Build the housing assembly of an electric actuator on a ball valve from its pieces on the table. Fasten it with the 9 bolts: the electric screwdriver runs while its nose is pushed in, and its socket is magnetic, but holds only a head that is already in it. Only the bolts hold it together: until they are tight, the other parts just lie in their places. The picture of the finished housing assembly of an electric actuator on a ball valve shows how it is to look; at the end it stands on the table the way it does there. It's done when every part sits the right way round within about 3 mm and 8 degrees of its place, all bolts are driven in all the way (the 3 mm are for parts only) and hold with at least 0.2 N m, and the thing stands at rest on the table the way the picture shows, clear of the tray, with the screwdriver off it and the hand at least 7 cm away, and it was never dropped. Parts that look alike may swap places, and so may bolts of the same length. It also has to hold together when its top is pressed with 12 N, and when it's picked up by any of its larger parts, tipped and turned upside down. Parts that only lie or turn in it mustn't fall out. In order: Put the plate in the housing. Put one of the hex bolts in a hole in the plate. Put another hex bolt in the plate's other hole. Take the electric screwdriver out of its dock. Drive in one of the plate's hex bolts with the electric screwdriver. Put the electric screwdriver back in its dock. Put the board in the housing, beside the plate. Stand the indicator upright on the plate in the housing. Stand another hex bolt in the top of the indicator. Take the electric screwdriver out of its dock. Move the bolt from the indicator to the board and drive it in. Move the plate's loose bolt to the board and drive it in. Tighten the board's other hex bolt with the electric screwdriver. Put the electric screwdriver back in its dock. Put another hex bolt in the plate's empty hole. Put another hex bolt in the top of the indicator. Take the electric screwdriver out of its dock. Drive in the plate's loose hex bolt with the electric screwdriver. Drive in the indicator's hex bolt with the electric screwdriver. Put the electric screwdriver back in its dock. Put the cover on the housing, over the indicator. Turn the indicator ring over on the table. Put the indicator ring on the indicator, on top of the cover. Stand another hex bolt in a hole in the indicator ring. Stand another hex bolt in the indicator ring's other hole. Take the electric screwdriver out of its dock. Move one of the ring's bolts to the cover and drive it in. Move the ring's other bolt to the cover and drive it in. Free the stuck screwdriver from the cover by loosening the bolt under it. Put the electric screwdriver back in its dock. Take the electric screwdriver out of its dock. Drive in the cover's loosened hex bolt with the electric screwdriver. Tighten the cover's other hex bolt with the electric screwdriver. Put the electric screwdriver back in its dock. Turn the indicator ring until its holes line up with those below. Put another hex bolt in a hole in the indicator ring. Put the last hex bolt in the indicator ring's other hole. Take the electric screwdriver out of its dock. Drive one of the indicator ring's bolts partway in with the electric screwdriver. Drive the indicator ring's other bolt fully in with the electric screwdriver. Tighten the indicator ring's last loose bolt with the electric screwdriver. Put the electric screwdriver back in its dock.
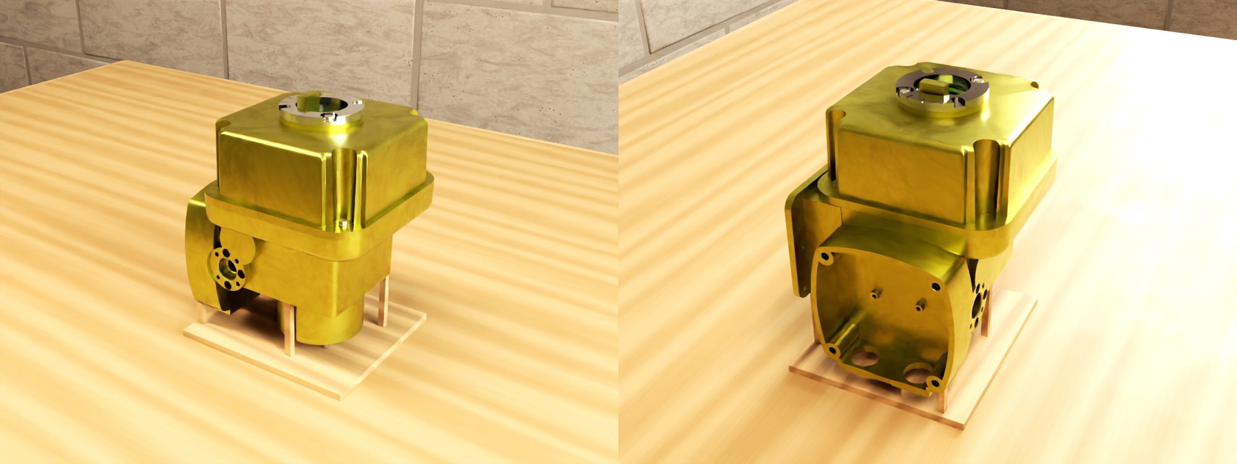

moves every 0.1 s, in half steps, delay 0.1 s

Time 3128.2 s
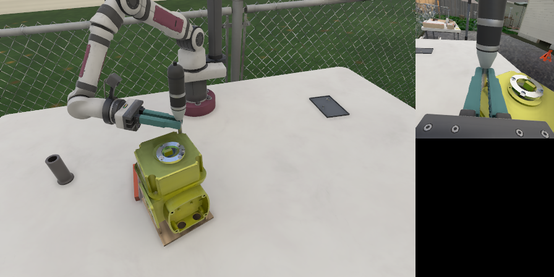C541 R481586364597515483483495401009

R500500500
hold
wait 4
R500500500
hold
R500500500
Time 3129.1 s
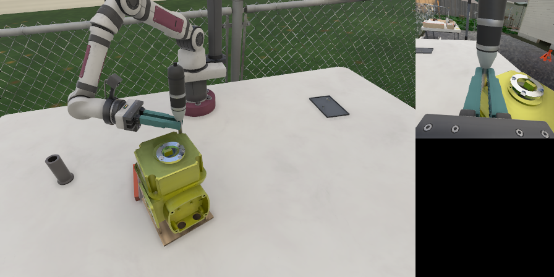C541 R481586364597515483483495401009

hold
hold
hold
hold
hold
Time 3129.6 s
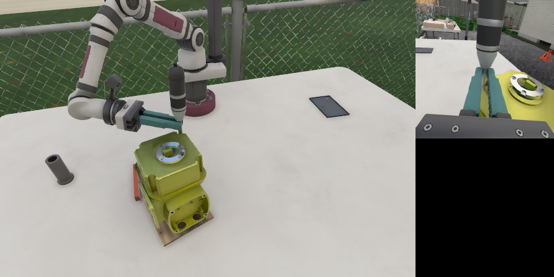C541 R481586364597515483483495401009

hold
hold
hold
hold
hold
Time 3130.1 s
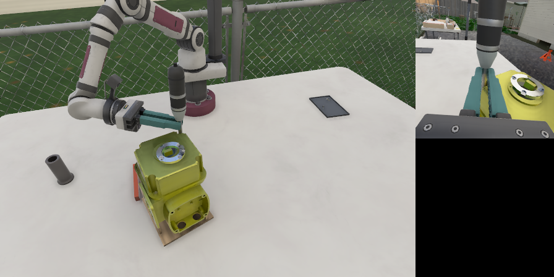C541 R481586364597515483483495401009

R500500500
hold
R502500499
hold
R500500500
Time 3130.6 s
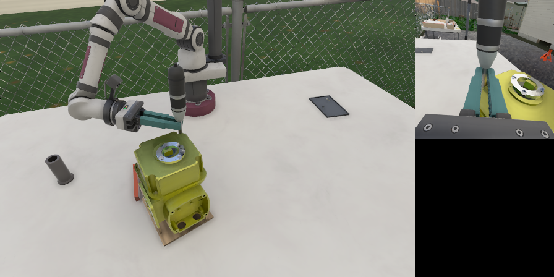C541 R482587364597515483483495401009

hold
hold
hold
hold
hold
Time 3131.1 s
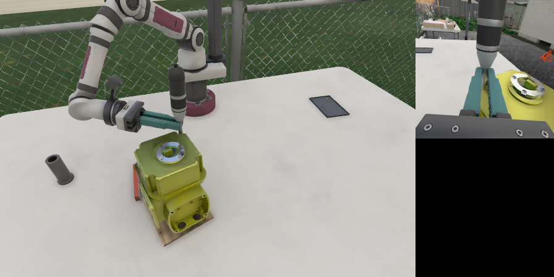C541 R481587364597515483483495401009

hold
hold
hold
hold
hold
R500500500
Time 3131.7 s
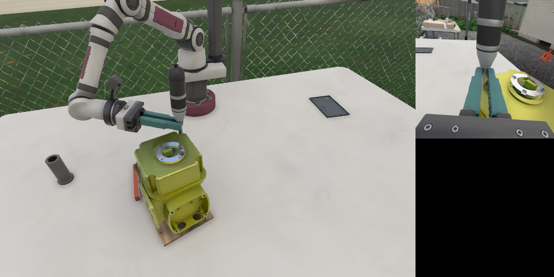C541 R481587364597515483483495401009

hold
hold
hold
hold
hold
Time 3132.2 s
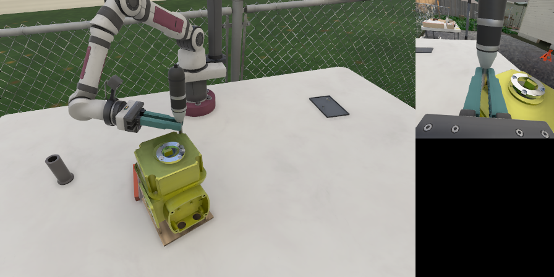C541 R481587364597515483483495401009

hold
hold
hold
hold
hold
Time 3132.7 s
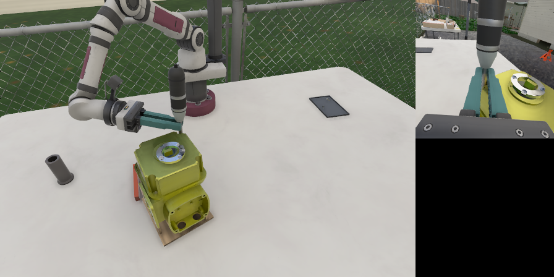C541 R481587364597515483483495401009

hold
hold
hold
R501500502
R501502502
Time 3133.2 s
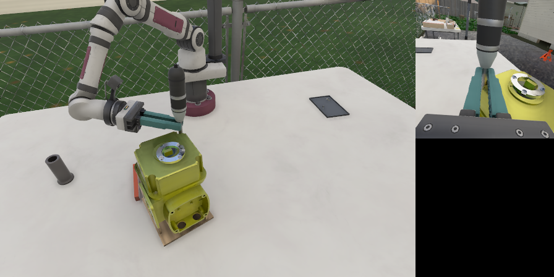C541 R481587364597515483483495401009

hold
hold
hold
hold
hold
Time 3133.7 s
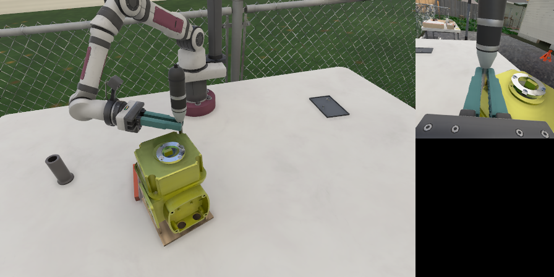C541 R481587364597515483483495402009

hold
R500500500
hold
hold
hold
hold
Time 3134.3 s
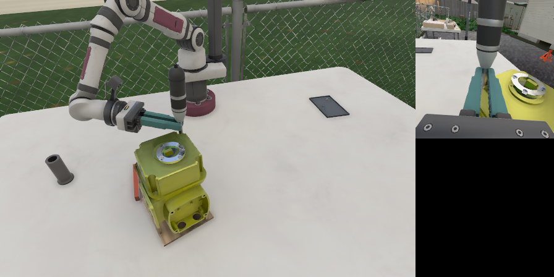C541 R482587364597515483483495401009

hold
R499502498
hold
hold
hold
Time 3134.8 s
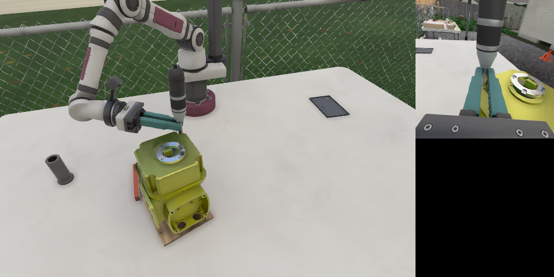C541 R481587364597514483483496401009

hold
hold
hold
hold
hold
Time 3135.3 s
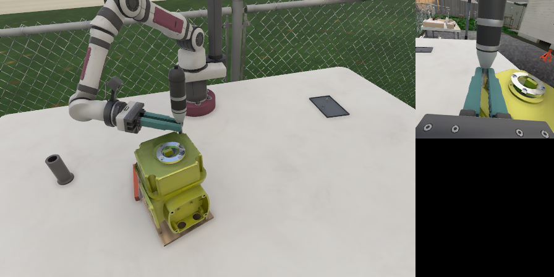C541 R481588364597515483483495402009

hold
hold
hold
hold
hold
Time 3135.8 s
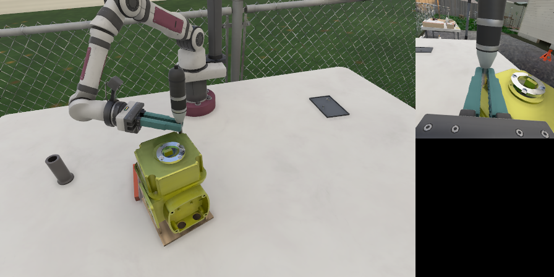C541 R481588364597515483483495402009

R498500501
hold
hold
hold
hold
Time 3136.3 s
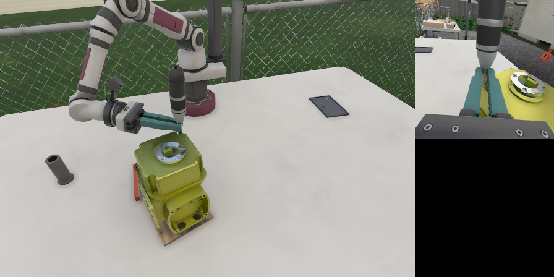C541 R481588364597515483483495402009

hold
hold
hold
hold
hold
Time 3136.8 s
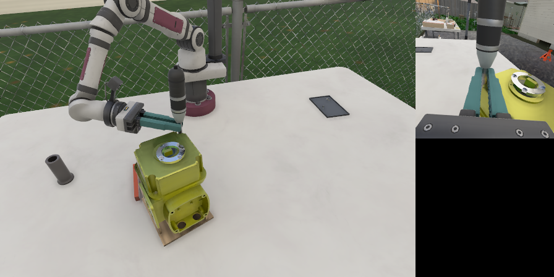C541 R481588364597515483483495402009

hold
hold
hold
hold
R500500500
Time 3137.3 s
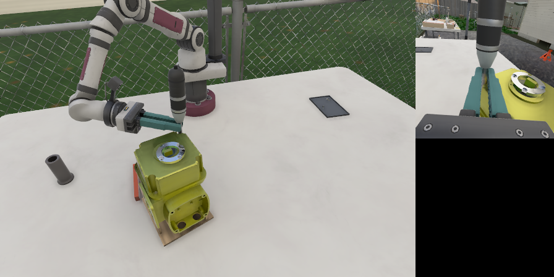C541 R481588364597515483483495402009

hold
R500500500
hold
hold
hold
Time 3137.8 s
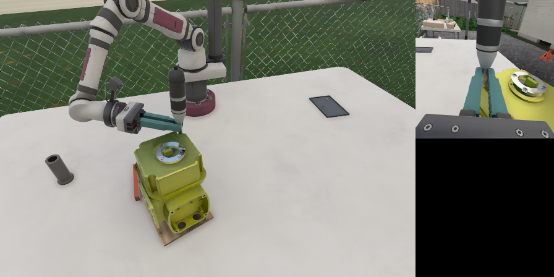C541 R481588364597515483483495402009

hold
hold
hold
hold
hold
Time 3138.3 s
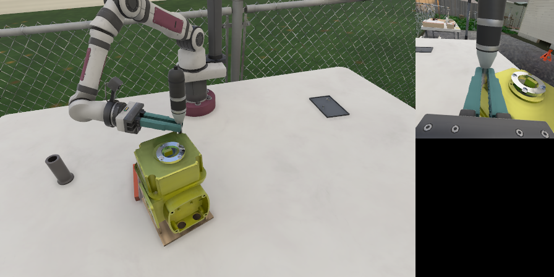C541 R481588364597515483483495402009

hold
hold
hold
R500500500
R500502500
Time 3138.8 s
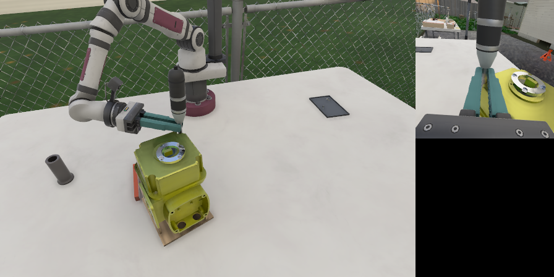C541 R481588364597515483483495402009

hold
hold
hold
hold
hold
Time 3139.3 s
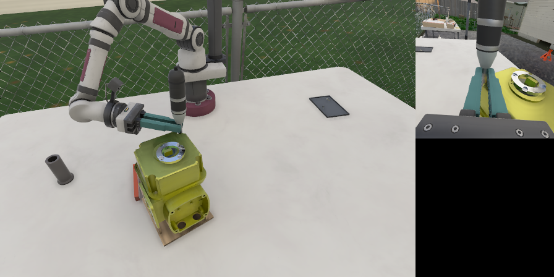C541 R481588364597515483483495402009

hold
hold
hold
hold
hold
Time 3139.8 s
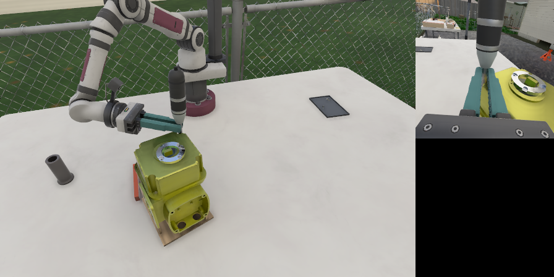C541 R481588364597515483483495402009

hold
hold
hold
hold
hold
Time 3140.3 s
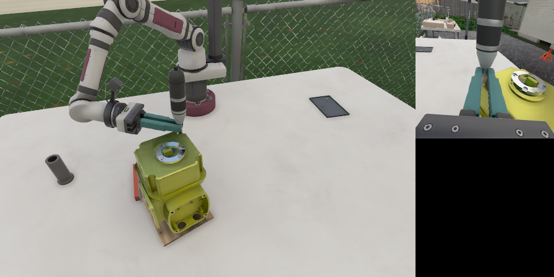C541 R481588364597515483483495402009

hold
hold
hold
hold
hold
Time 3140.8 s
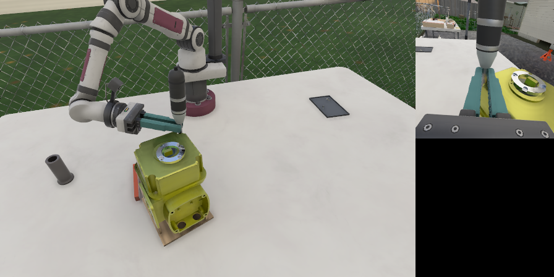C541 R481588364597515483483495402009

hold
hold
hold
hold
hold
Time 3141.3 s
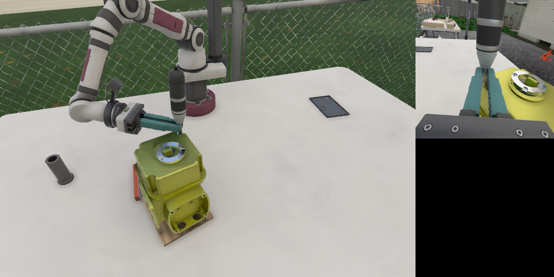C541 R481588364597515483483495402009

hold
hold
hold
hold
hold
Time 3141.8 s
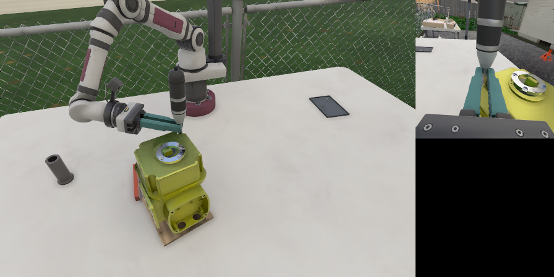C541 R481588364597515483483495402009

hold
hold
hold
hold
hold
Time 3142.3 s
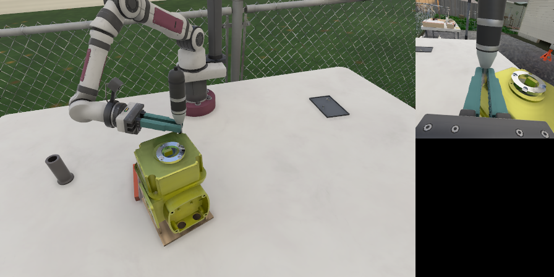C541 R481588364597515483483495402009

hold
hold
hold
hold
hold
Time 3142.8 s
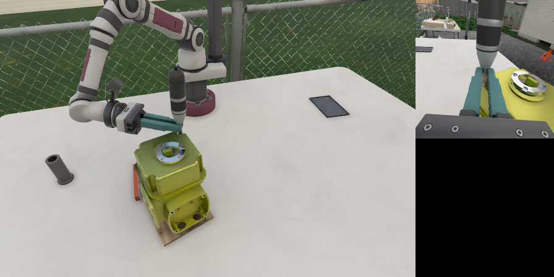C541 R481588364597515483483495402009

hold
hold
hold
hold
hold
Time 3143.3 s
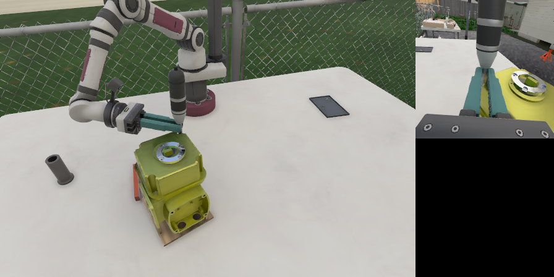C541 R481588364597515483483495402009

hold
hold
hold
hold
hold
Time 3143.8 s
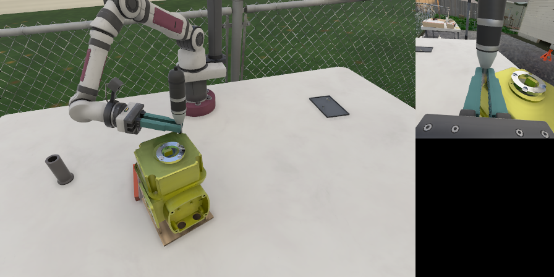C541 R481588364597515483483495402009

hold
hold
hold
R501496502
hold
